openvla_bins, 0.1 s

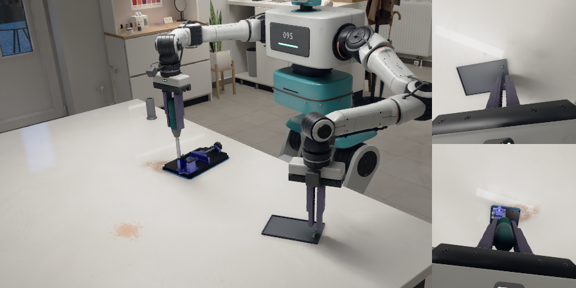R -131 -65 1543, 6 92 38, -72 -22 65, 35. L 254 198 1211, 6 92 38, 91 10 -40, 9. Base. Camera 703, -6 -92 -38

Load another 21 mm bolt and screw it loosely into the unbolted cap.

128 128 128 128 128 128 50 129 128 129 126 129 125 19 128 128 128
